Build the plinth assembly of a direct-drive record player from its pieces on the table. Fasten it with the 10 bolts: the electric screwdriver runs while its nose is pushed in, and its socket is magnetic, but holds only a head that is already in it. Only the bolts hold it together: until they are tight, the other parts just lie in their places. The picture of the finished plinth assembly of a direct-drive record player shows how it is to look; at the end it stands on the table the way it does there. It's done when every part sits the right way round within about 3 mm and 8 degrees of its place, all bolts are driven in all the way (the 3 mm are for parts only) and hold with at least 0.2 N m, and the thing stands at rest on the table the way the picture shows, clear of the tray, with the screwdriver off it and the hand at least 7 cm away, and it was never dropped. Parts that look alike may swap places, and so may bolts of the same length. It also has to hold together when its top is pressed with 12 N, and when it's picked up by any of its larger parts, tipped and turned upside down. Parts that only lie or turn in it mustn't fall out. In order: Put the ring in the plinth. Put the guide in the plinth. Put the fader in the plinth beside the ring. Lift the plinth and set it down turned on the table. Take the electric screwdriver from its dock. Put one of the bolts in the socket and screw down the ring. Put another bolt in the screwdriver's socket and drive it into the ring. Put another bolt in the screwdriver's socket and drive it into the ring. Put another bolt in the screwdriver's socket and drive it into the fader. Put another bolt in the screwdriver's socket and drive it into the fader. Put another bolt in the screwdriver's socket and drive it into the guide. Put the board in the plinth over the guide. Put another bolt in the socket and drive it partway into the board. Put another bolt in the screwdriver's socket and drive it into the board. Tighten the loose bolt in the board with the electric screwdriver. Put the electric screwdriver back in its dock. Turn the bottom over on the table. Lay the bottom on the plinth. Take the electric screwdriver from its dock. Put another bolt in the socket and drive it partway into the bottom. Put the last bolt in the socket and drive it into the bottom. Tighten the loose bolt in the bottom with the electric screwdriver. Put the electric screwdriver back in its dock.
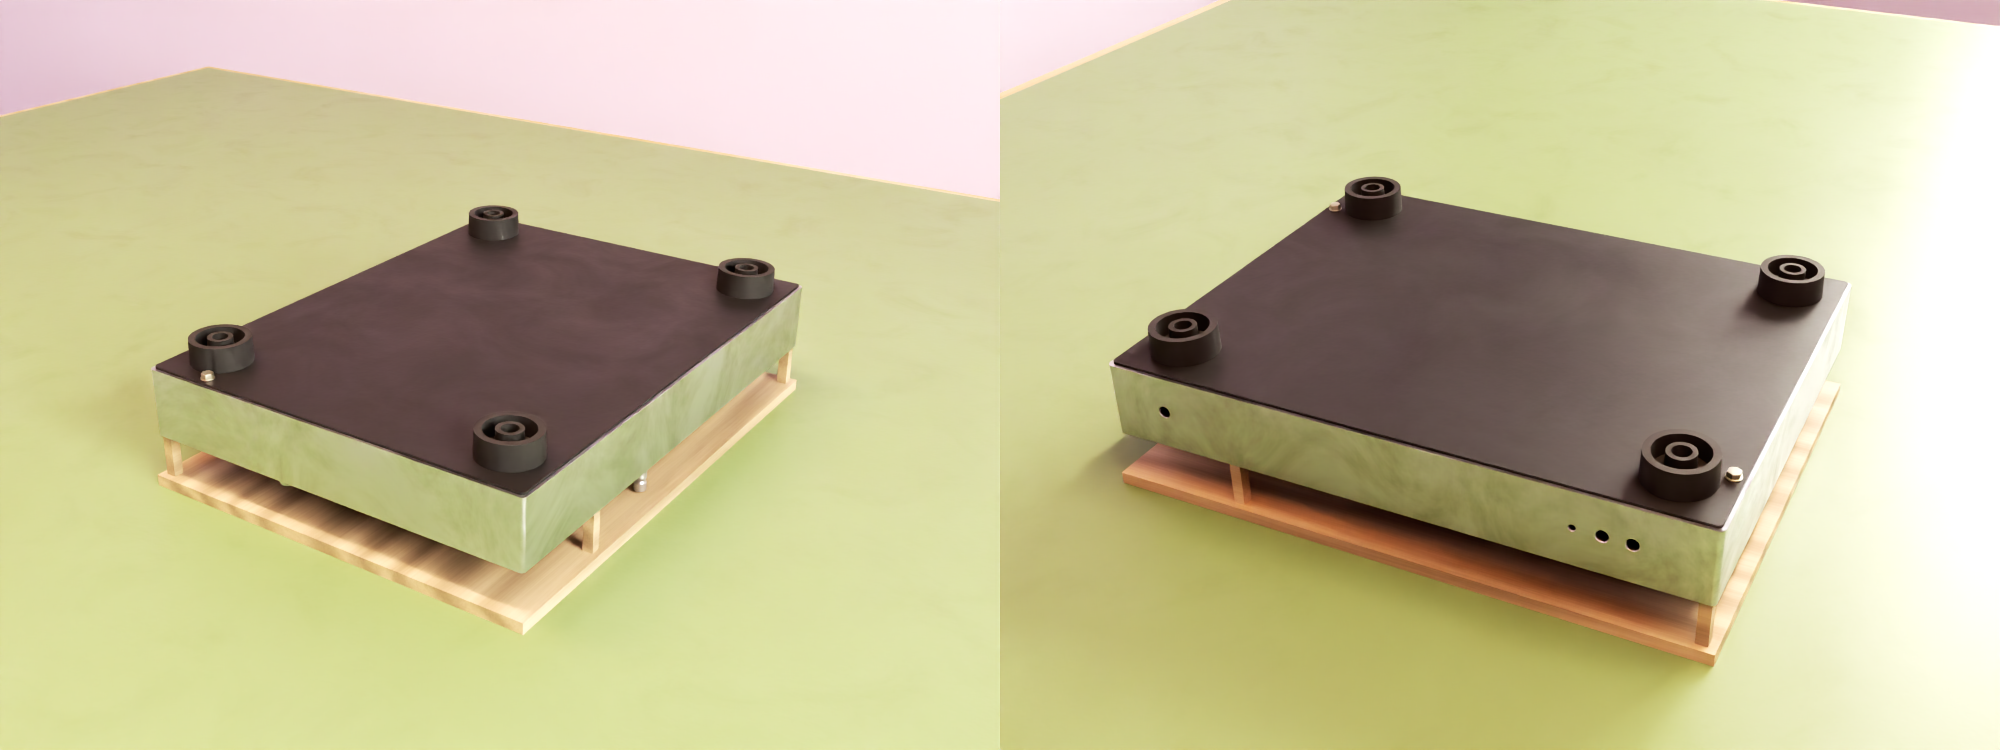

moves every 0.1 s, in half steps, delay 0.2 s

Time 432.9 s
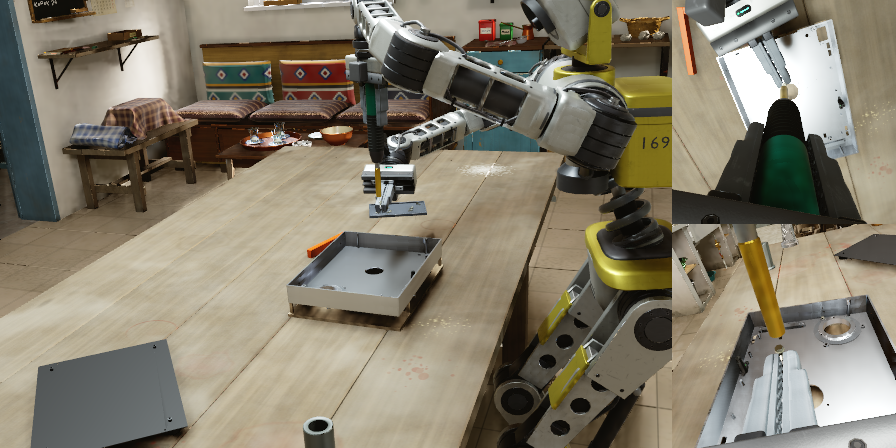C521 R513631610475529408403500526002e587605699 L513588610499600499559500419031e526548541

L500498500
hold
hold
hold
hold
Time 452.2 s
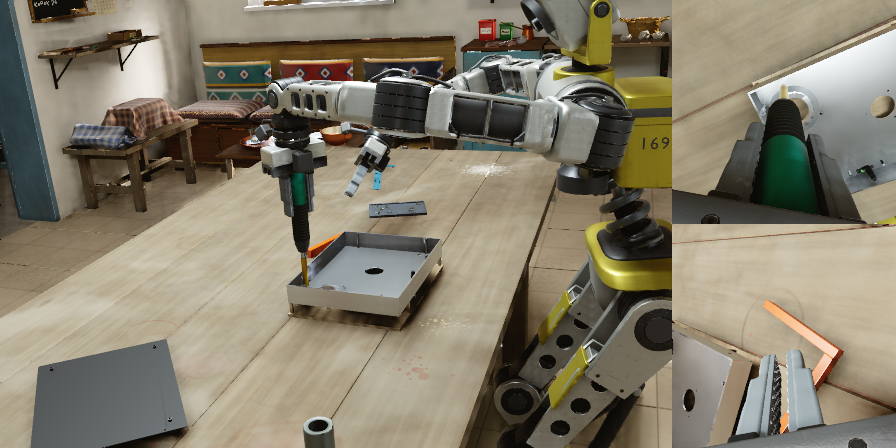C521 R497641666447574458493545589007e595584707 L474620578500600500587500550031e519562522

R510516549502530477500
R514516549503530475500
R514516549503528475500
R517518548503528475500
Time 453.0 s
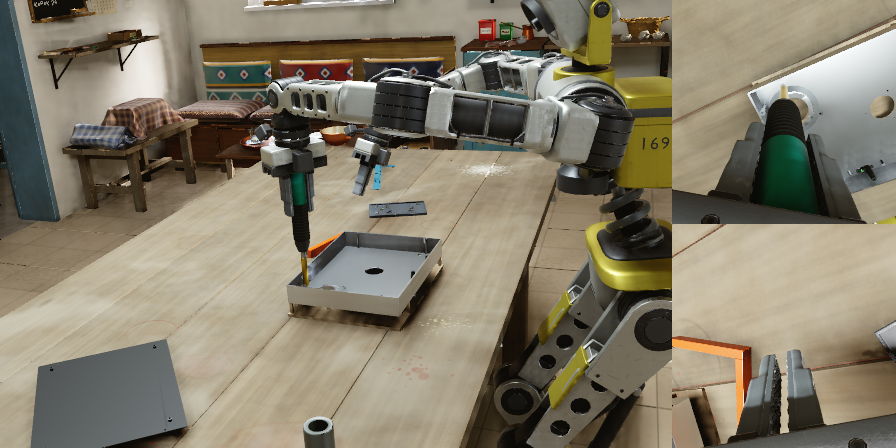C521 R504648687465592482546534582007e593582706 L474619578500600500587500550031e519562522

R533520547503528475500
R536520546502530477500e496492500
R540520546502530477500 Le501494503
R541518544503528475500
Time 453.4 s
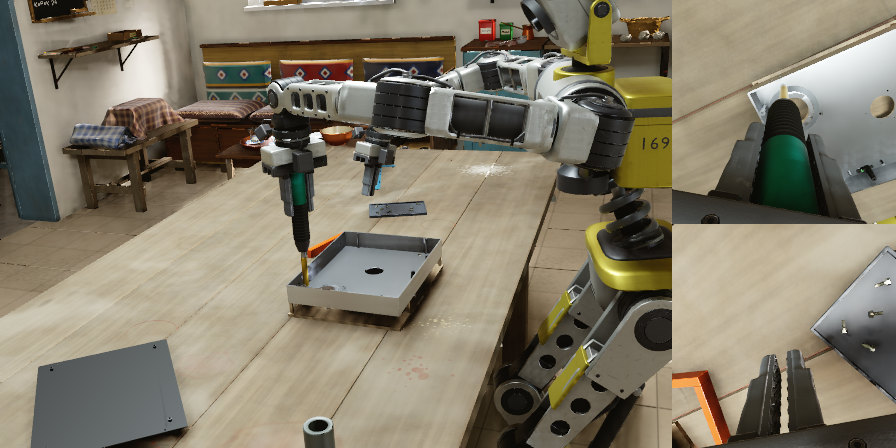C521 R511653698479597490568522570007e593581706 L474620578500600500587500550031e519562522

R544520543503528475500
R542522542502528477500
R539522539503526479500
R528522529503518484500
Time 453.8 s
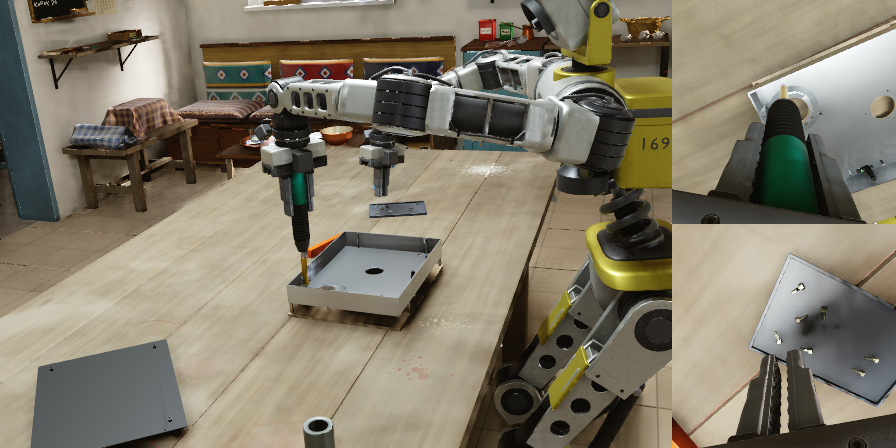C521 R520657707495600494584507553007e592581706 L474619578500600500587500550031e519561523

R513522515502508492500
R501516503
R498508499500500500500
hold
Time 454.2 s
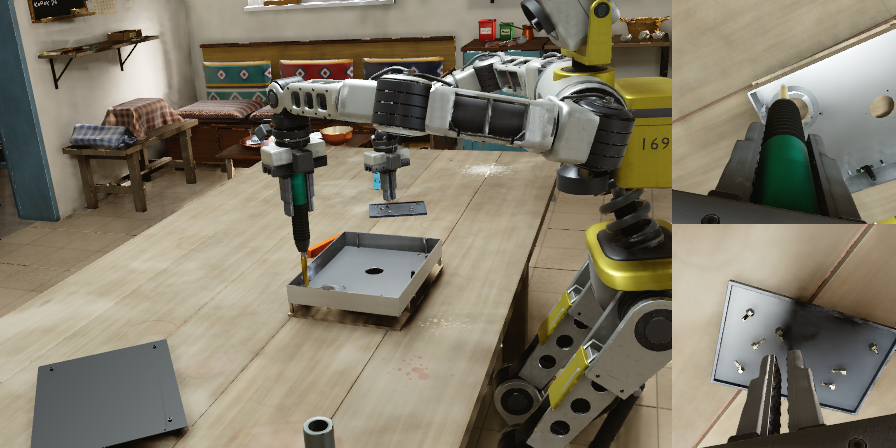C521 R524662711502600495589500546007e590583706 L474619578500600500587500550031e519561523

hold
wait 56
R501502503
R501508503 L500498500
R501514503 L498500499
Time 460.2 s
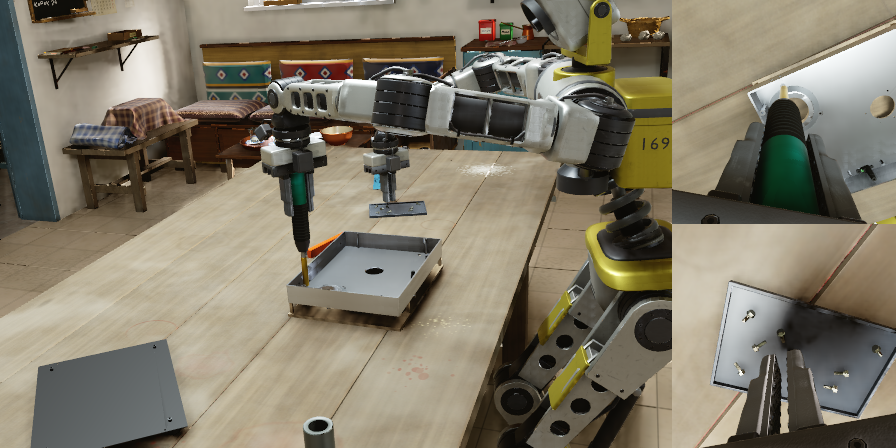C521 R524662711502600495589500546007e590583705 L474619578500600500587500550031e519561523

R498514504 L498502499
R498512504 L500502500
R500512500
R502512501 L500500500
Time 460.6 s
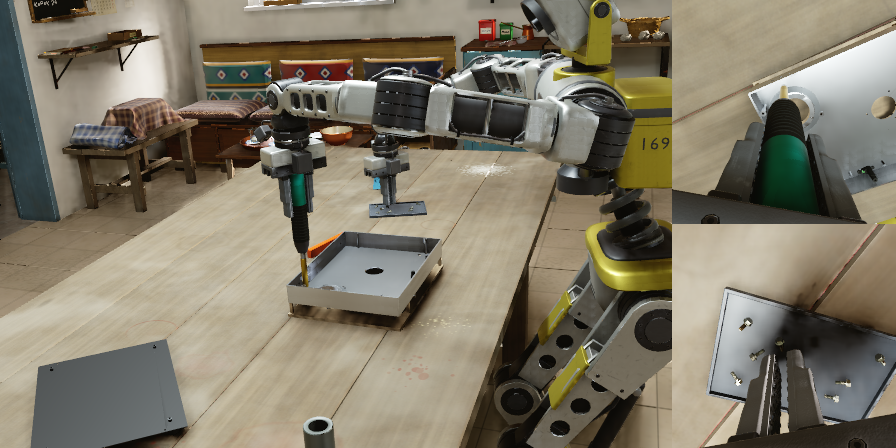C521 R523665712502600495589500546007e590584705 L473620578500600500587500550031e519562523

R500510500
R498506499
R500504500
R499506502500502500493 L501496498
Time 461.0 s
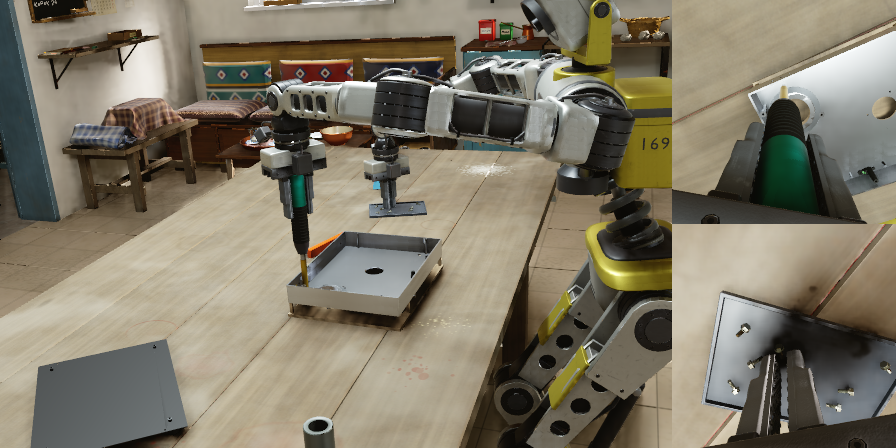C521 R523667712502600495589500546007e589585705 L473620578500600500587500550031e519562523

hold
L502498501
hold
L501500503
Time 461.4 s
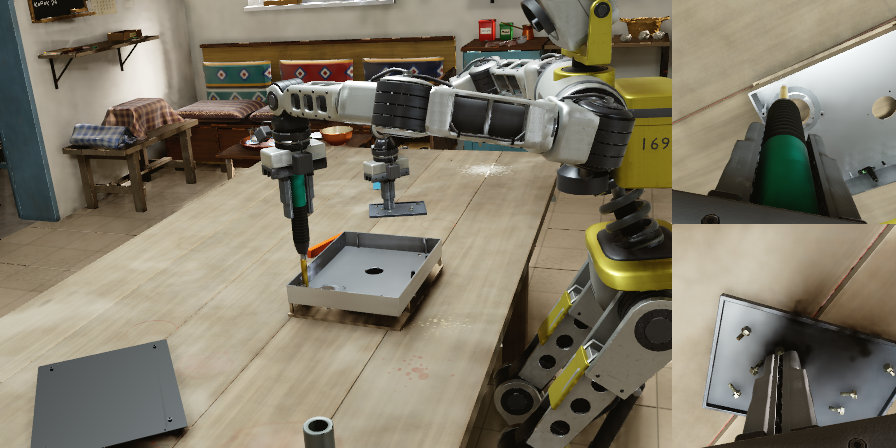C521 R523668712502600495589500545002e588585705 L474620578500600500587500550031e519562522

L500500500
hold
L501500498501500498500
hold
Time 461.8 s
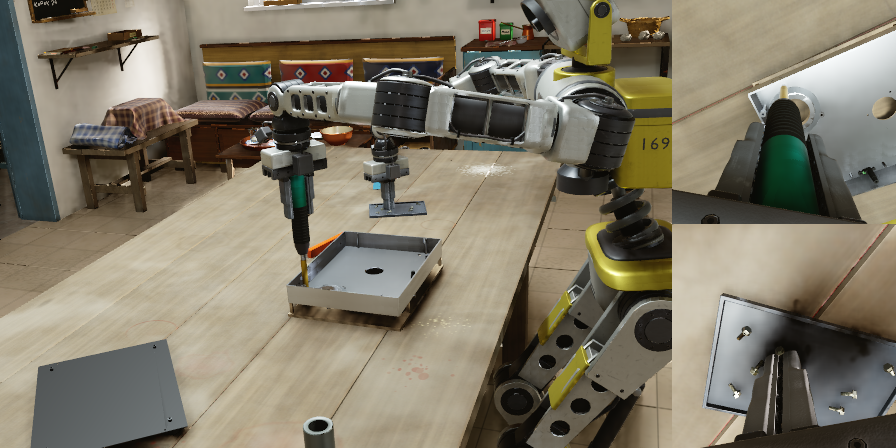C521 R523668712502600495589500545002e588585705 L474621578500600500587500550031e519562522

hold
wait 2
L500498500
hold
hold
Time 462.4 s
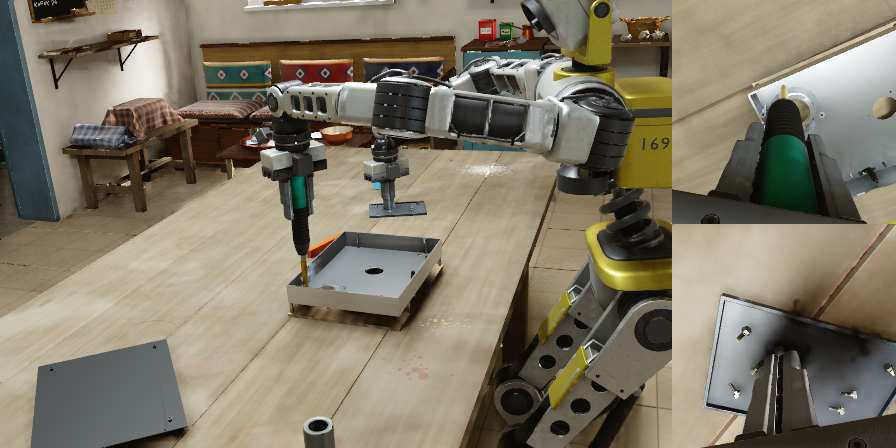C521 R523668712502600495589500545002e588585705 L473621578500600500587500550031e519562522

L502498501
hold
hold
hold
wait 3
